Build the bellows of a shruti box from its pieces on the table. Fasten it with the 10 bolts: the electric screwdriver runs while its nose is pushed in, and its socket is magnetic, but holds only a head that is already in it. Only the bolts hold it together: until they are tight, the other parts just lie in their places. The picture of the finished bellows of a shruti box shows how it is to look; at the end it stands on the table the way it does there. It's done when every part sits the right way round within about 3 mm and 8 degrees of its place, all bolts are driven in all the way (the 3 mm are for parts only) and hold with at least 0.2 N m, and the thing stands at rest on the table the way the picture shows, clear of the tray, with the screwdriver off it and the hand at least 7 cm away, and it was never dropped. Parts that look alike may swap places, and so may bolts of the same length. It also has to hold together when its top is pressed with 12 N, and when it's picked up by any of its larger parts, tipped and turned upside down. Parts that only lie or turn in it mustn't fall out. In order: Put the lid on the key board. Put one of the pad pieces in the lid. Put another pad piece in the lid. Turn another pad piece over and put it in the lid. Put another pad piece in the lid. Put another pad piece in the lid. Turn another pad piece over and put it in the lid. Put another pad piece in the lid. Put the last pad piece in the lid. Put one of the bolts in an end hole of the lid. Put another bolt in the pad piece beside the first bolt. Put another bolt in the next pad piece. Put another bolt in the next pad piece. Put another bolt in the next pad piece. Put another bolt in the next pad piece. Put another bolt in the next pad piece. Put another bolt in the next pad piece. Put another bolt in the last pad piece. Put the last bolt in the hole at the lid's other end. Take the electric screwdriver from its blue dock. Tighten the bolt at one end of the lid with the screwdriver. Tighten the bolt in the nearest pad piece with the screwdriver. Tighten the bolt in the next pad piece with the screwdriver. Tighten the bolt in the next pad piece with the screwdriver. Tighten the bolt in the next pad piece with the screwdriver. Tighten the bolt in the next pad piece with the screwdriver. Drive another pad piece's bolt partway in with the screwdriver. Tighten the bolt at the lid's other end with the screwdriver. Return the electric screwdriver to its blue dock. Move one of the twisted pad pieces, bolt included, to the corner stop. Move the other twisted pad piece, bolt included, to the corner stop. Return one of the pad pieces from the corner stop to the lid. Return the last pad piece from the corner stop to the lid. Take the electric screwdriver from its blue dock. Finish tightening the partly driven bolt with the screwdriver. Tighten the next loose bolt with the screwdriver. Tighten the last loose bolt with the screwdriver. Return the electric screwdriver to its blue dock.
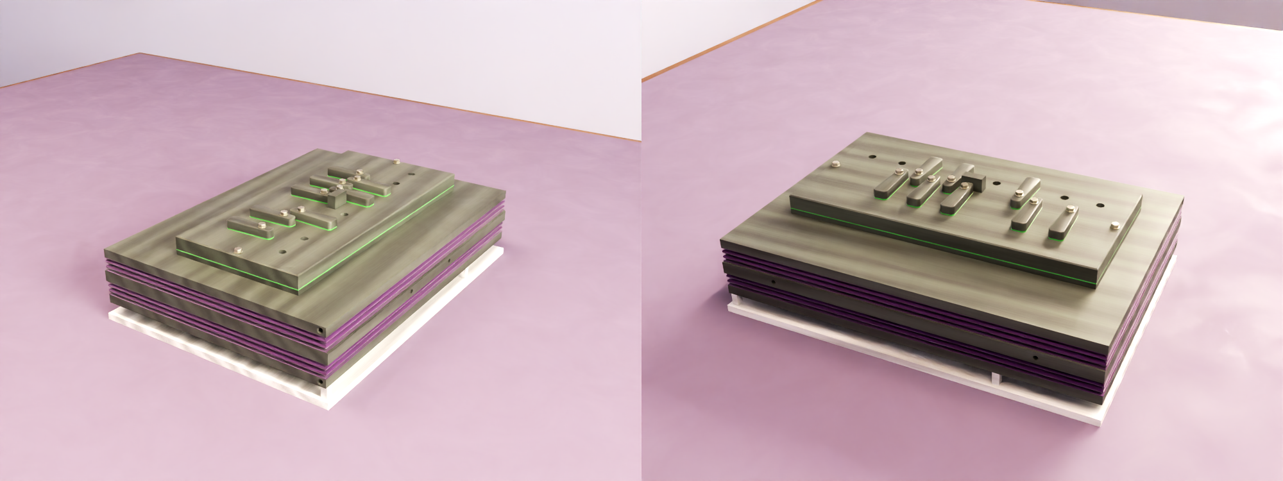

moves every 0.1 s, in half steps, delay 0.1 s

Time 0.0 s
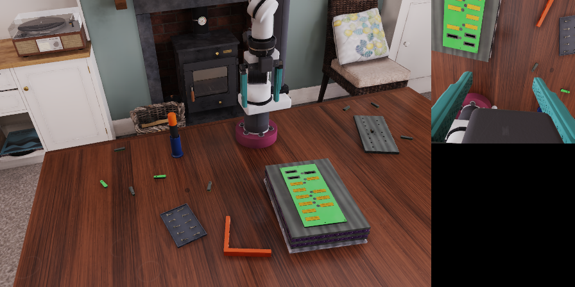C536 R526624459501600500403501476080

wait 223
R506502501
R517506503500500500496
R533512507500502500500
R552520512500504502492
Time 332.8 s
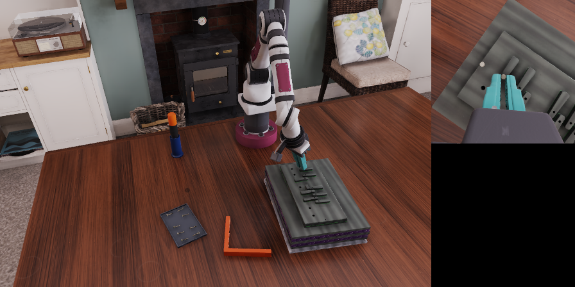C536 R561688466529592526560503420006

hold
hold
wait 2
R500504502
R500506502
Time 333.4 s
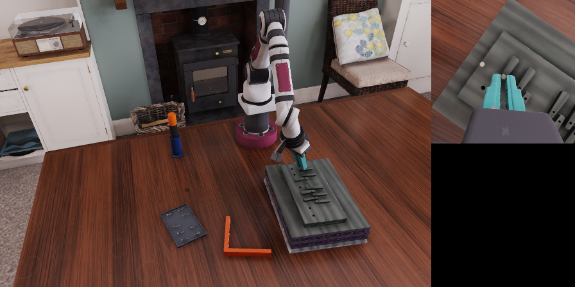C536 R561688466529592526560503420006

R500506500
R500506500
hold
R500504502
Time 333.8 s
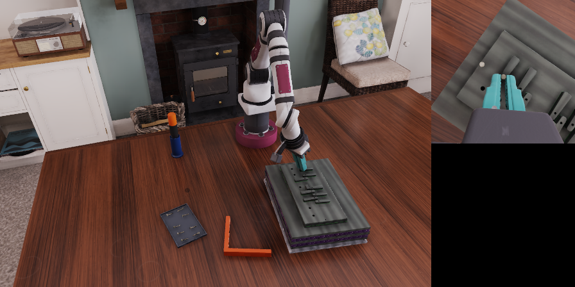C536 R561689466529592526560503420006

hold
R500502500500500500514
R500500500500500500506
hold
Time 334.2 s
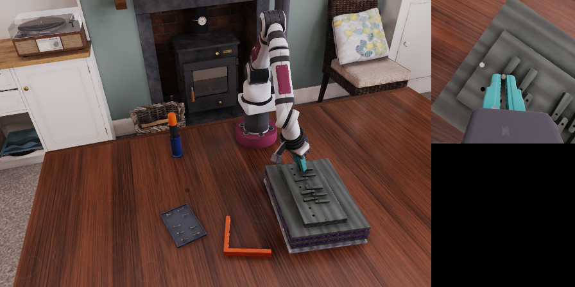C536 R561690466529592526560503420006

hold
hold
hold
hold
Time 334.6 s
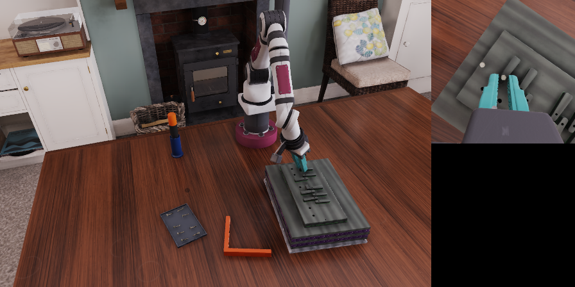C536 R561690466529592526560503420012

R498496498
R496488499
R493478497
R495472495
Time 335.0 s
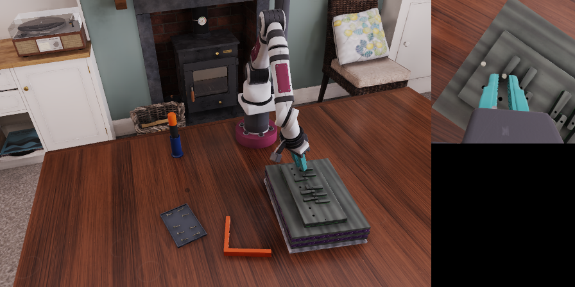C536 R560686466529592526560503420012

R497474496
R499480496
hold
R500498500
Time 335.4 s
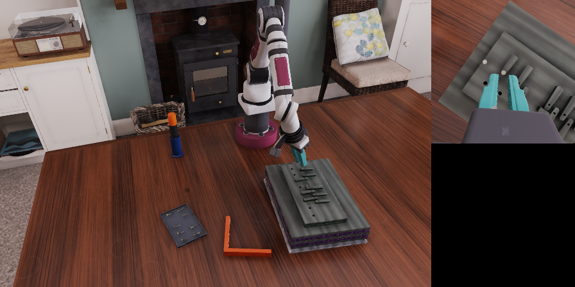C536 R560683465529592526560503420012

hold
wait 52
R495498497501500504500
R489496494504502510500
R476492488505504521500
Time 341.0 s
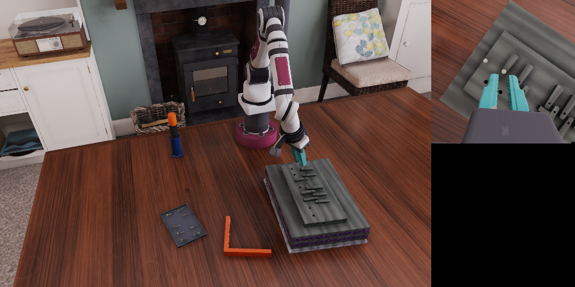C536 R559682465526593527560506420012

R458486478506504536500
R440482467506506550500
R426480457506508562500
R415480450501506569500
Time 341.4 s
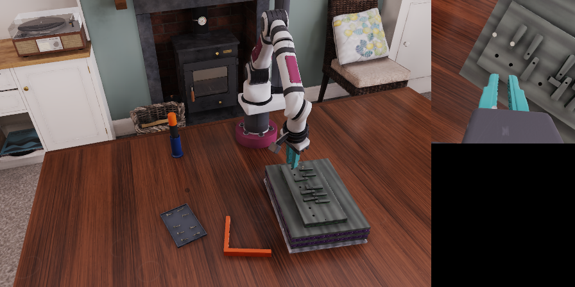C536 R547679458495595530550529418012

R407482448493504572500
R400486445485500571500
R394492442478496568500
R392504442473490561500
